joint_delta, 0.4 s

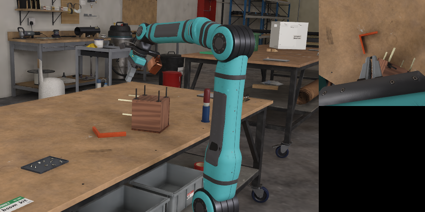R joints 26 -8 102 16 69 98, 609 -202 269, 38 10 -92, 75 -62 24, 5. Base. Camera -501 1337 555, 51 -83 -21, -85 -53 3

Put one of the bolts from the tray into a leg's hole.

R589576460511543605495 B500500500
